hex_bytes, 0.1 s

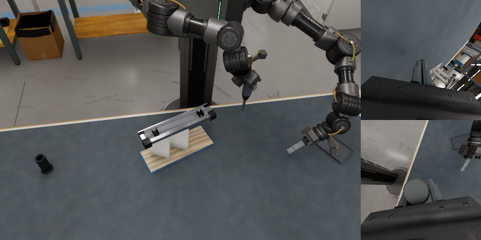R 266 804 809, 40 85 33, 63 0 -78, 37. L 461 1043 665, -74 64 -21, -51 -73 -45, 2. Base. Camera 1099, 0 78 62, 100 -1 0

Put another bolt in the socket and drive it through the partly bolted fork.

800800800800800800C0A7A484A85E75579C977FFF800800800
